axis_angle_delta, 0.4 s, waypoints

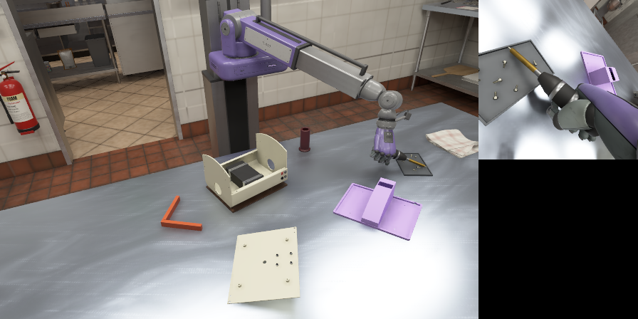R 729 279 16, -36 -6 -93, 89 -31 -32, 0, tips 37 65 102, 19 31 75, 6 29 74, -8 26 68, -20 28 64. Base. Camera 1536 -521 711, -81 26 -53, 34 94 -6

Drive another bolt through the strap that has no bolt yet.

position: -0.2 -0.5 0.2; rotation: -0.85 -0.33 -0.42 0.1; thumb: -0.3 1.0 -0.6; index: 0.1 0.0 -2.3; middle: 0.0 0.0 -0.2; ring: -0.1 0.3 -1.5; little: 0.4 0.2 -0.4
base: 0.0 0.0 0.0
